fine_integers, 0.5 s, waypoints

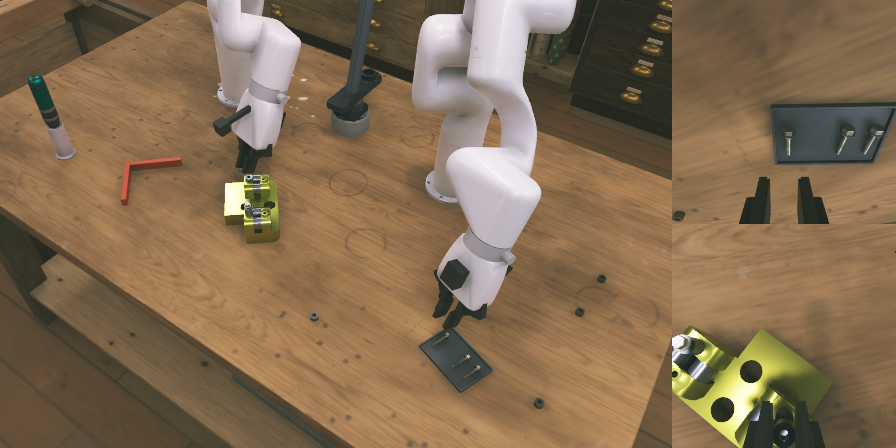R 364 -24 120, 41 -10 -91, -22 -98 1, 15. L 443 509 87, 30 -12 -95, 37 93 0, 19. Camera 1063 694 947, -57 -39 -72, -57 82 1
36412,-2430,11955,29920,-3291,6631,1510,44344,50904,8705,5348,27631,-905,1928

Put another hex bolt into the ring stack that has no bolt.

36409,-2409,11255,29966,-3253,6637,821,44316,51285,5866,4959,27572,-837,1927
